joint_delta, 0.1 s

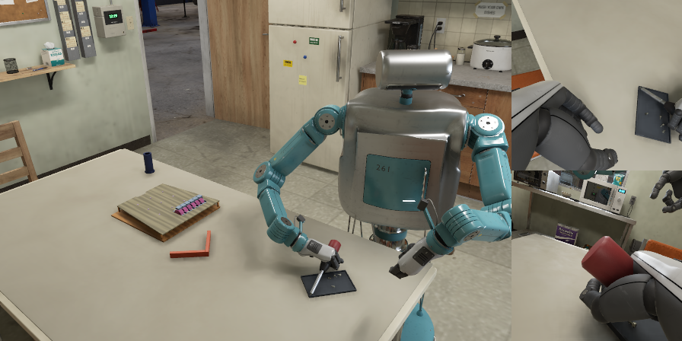R joints 20 44 -32 99 101 -62 -47, 362 -145 10, -31 43 -85, 43 86 28, 0, tips 34 65 102, 20 39 66, 6 39 65. L joints 65 12 -37 75 70 -99 34, 510 35 178, -66 -34 -68, -74 44 50, 14, tips 15 -26 124, 15 -68 125, 7 -44 74. Torso joints 269. Base. Camera 1508 15 899, -85 -31 -43, -34 94 -3

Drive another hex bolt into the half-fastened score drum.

R500510502527502499531500t500501499i501509492m500508493 L500500500501500500500499t500500500i500500500m500500500 B500500500
